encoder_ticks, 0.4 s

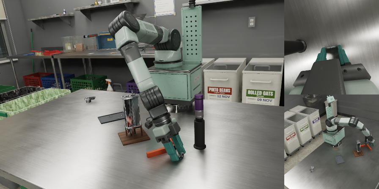R joints 7 71 35 94 -31 16 -49, 486 212 17, 4 42 -91, 99 -11 -1, 40. Camera 1164 505 480, -81 -50 -29, -50 86 -9
2129,2857,2443,3119,1695,2231,1486,40

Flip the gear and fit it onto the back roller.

1996,2808,2343,3079,1710,2307,1580,40
